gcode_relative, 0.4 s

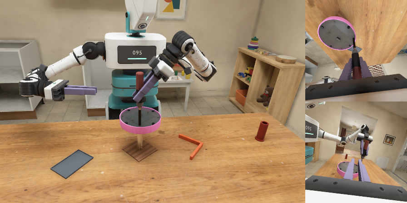R 442 -208 308, 17 99 -1, 98 -17 10, 15. L 529 -41 317, 0 -61 -79, 100 -1 0, 27. Base. Camera 1258 -123 655, -88 17 -44, 17 98 4

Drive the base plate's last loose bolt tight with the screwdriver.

T2 G91 G1 X-0.4 Y0.0 Z-5.9 A0.0 B0.0 C0.0 S18.6
